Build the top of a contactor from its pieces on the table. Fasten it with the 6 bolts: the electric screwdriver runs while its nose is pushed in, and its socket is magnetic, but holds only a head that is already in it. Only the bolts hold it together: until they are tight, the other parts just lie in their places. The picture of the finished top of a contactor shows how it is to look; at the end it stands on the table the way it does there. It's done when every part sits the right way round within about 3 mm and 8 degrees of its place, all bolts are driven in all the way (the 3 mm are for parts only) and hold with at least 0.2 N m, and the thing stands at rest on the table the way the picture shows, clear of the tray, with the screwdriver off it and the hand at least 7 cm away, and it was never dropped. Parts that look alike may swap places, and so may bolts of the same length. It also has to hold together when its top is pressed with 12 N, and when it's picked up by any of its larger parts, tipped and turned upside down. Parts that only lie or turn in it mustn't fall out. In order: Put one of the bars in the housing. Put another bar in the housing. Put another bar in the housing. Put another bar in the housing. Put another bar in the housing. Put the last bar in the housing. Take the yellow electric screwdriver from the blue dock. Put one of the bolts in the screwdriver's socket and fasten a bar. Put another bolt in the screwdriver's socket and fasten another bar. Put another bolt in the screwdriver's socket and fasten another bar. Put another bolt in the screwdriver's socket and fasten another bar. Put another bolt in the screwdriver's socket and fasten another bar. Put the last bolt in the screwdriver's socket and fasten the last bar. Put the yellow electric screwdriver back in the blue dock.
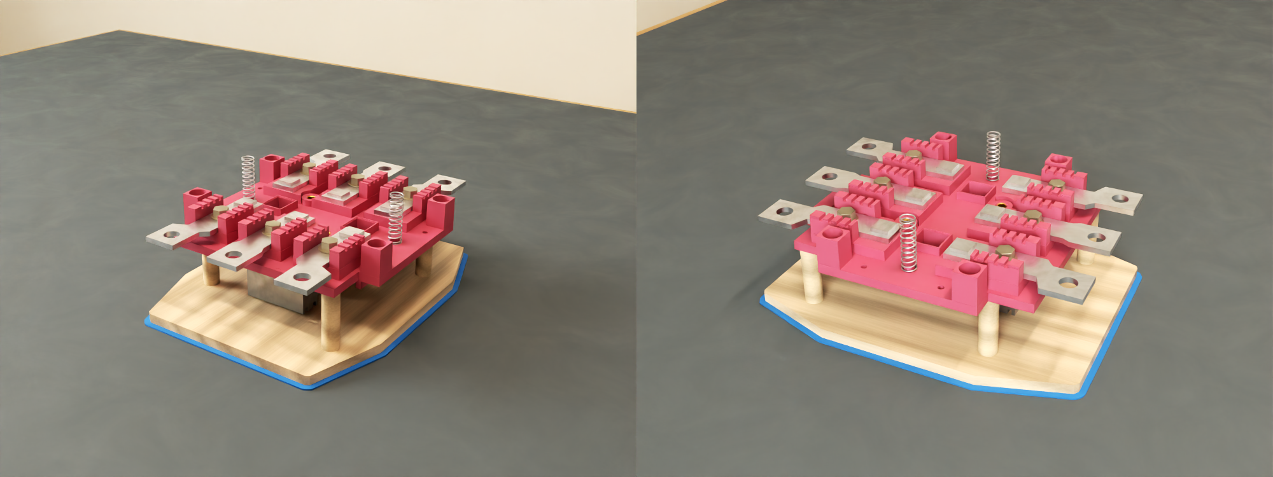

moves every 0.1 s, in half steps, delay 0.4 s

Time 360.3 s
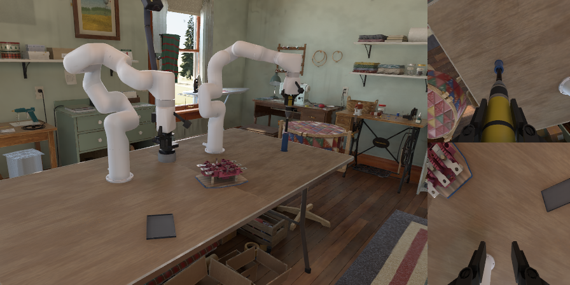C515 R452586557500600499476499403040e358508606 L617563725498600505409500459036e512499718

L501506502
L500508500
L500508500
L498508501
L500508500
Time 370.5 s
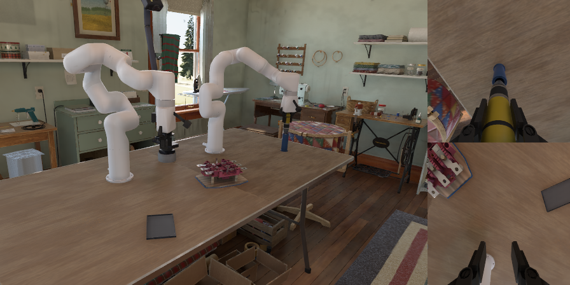C515 R452586557500600499476499403040e358508606 L617591726498600505409500459036e516500715

L500506500
L500506500
L500506500
L500504500
L498506501
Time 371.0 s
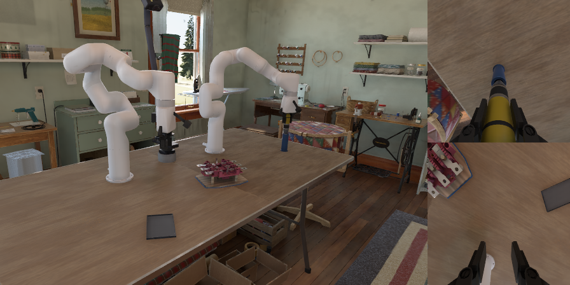C515 R452586557500600499476499403040e358508606 L617592725498600505409500460036e516500715

L498506501
hold
L500498500
hold
hold
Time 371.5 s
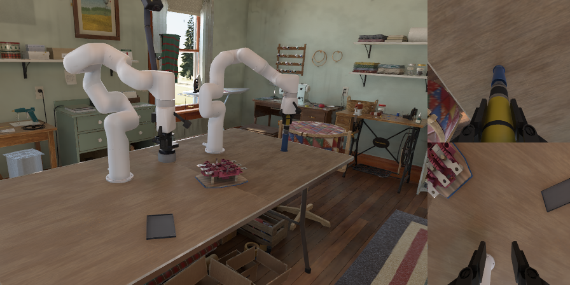C515 R452586557500600499476499403040e358508606 L617593725498600505409500460036e517500715

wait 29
L498500501500500500524
hold
hold
hold
hold
hold
L500498500
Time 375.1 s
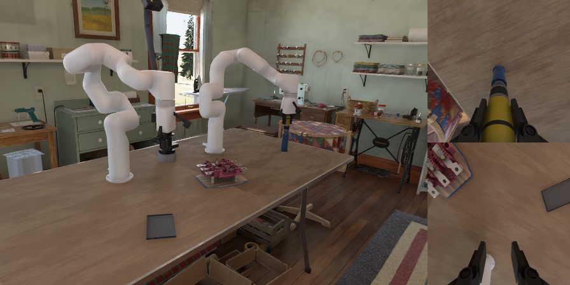C515 R452586557500600499476499403040e358508606 L617593726498600505409500459041e517500715

L500492500
L500482500
L500466500
L500454500
L500440497
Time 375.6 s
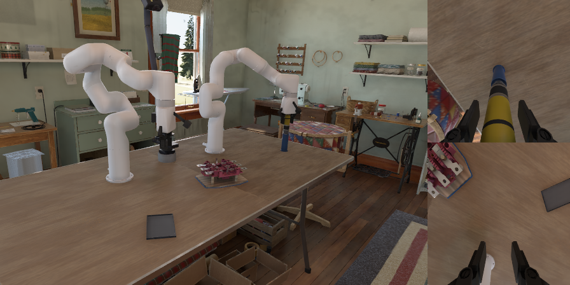C515 R452586557500600499476499403040e358508606 L617593726498600505409500459060e517500715

L500440497
L503442497
L502450499
L500466500
L500480500
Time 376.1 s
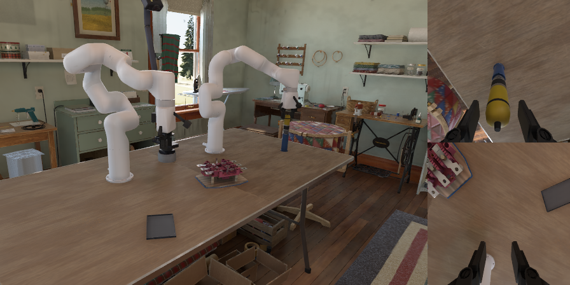C515 R452586557500600499476499403040e358508606 L617583725498600505409500459060e514499717

hold
hold
hold
hold
hold
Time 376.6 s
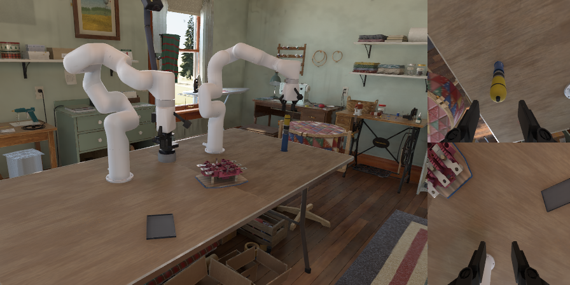C515 R452586557500600499476499403040e358508606 L617572725498600505409500459060e512499718

hold
hold
hold
hold
hold
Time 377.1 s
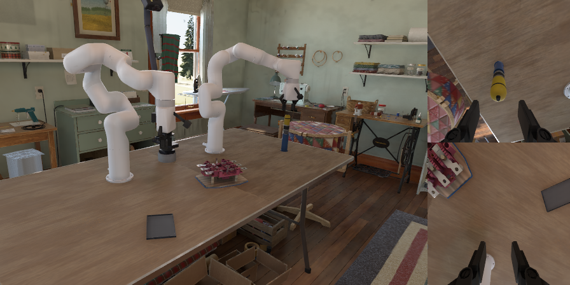C515 R452586557500600499476499403040e358508606 L617572725498600505409500459060e512499718

hold
hold
hold
hold
hold
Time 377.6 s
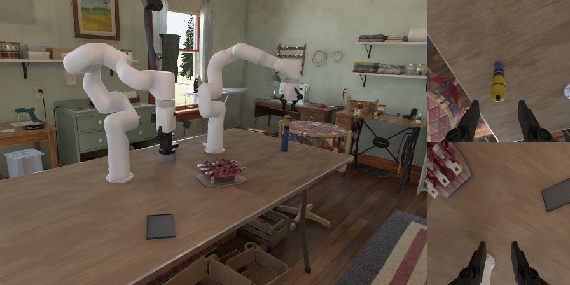C515 R452586557500600499476499403040e358508606 L617572725498600505409500459060e512499718

done
